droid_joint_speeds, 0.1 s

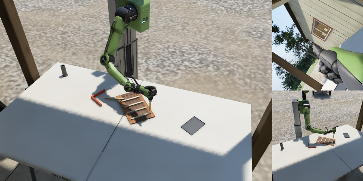R joints -5 37 79 29 129, 544 -351 234, 66 74 14, 74 -67 8, 0, tips 65 95 80, 23 34 63, 5 30 58, -11 29 56. Torso joints 763. Base. Camera 1180 -1316 1197, -50 57 -65, 76 65 -1

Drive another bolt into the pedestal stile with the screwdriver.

[0.02, -0.05, -0.05, 0.01, -0.04, 1.00, 0.000, 0.000, 0.000, 0.000, 0.000, 0.000, 0.000, 0.000, 0.000, 0.000, 0.000, 0.000, 0.000, 0.000, 0.000, 0.00]
